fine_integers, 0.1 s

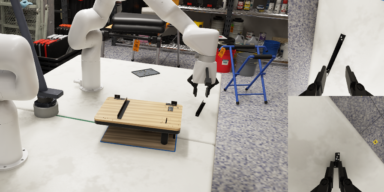R 169 -771 36, 0 0 -100, -70 -72 0, 11. L 624 287 87, -1 -1 -100, -97 -25 1, 45. Camera 670 -1010 610, -22 89 -40, 96 26 5
16919,-77121,3565,29105,-11820,-33,1099,62379,28738,8726,24794,-19112,-95,4501

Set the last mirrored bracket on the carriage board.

16986,-77049,3065,29092,-11806,-15,1099,62378,28731,8728,24792,-19109,-92,4501
